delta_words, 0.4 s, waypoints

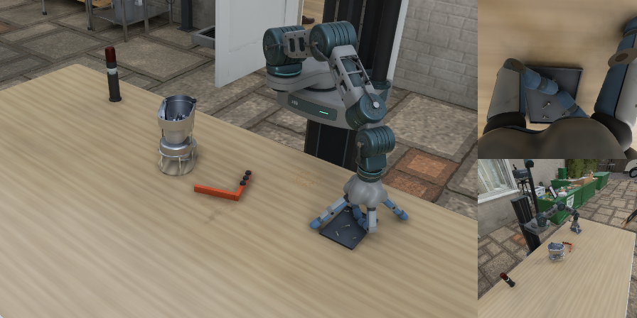R 347 896 1073, 0 100 0, 18 0 -98, 6, tips 0 -12 128, 126 0 137, 0 13 128, -126 0 136. Base. Camera 888, 2 54 84, 100 -3 0

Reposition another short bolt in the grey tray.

R left 1 down 7 away 1 tipaway 0 close 6t500505500i498500502m500495500r502500502 B500500500
